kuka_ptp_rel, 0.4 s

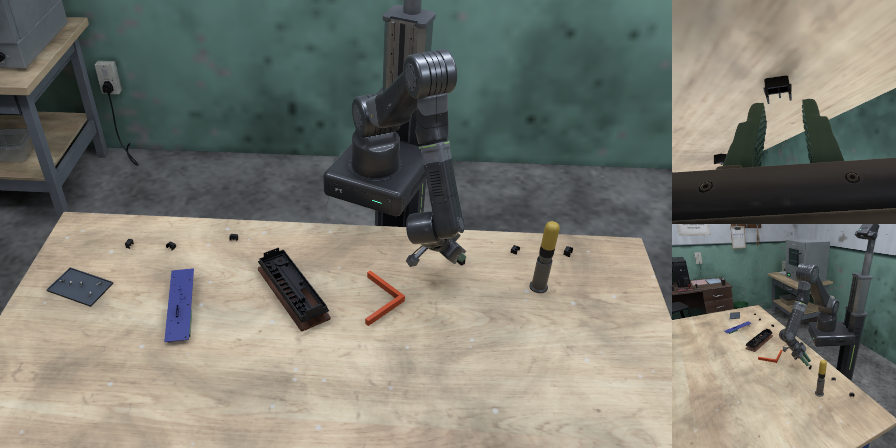R joints -46 55 91 43 60 44, 272 345 45, -60 24 -76, -46 -88 9, 29. Torso joints 459. Base. Camera 1696 739 1344, -68 -37 -64, -46 89 -2

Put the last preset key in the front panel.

PTP_REL {A1 -7.73, A2 -4.63, A3 3.76, A4 -13.06, A5 -9.56, A6 15.83}
GRIP(20.9)
